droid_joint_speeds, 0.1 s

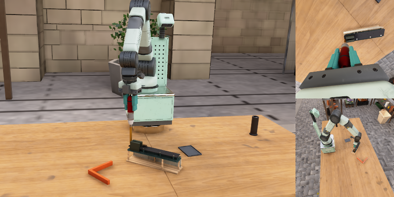R joints 21 25 1 111 3 46 13, 404 -174 260, -3 6 -100, 59 80 3, 30. Camera 1820 -398 693, -94 20 -26, 20 98 3

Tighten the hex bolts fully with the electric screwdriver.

[0.00, 0.04, 0.00, 0.02, 0.00, -0.05, 0.00, 1.00]
